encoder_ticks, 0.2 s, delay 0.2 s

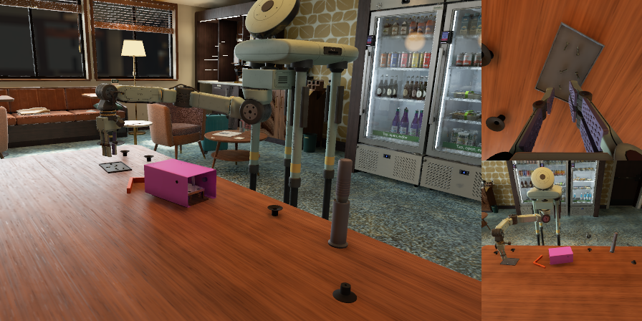R joints 67 96 -87 73 -84 95 -103, 759 -307 64, -1 0 -100, 94 34 0, 26. Torso joints 581. Base. Camera 1307 1246 419, -61 -76 -24, -78 62 2
2806,3143,1053,2877,1088,3123,874,26,581,0,0,2048

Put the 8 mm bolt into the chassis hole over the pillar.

2807,3133,1046,2861,1078,3115,804,26,581,0,0,2048
